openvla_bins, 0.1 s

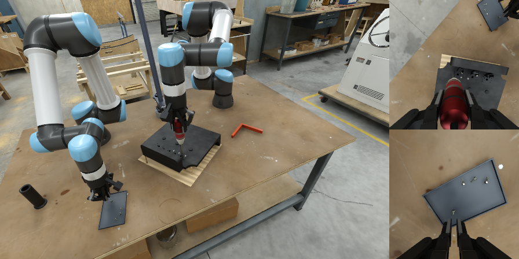R -358 263 776, -5 76 65, -27 61 -74, 9. L -61 -12 749, 4 78 62, -93 -20 32, 37. Camera 724, -5 -78 -63

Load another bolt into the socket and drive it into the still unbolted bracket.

128 128 128 128 128 128 28 128 128 128 128 128 128 81
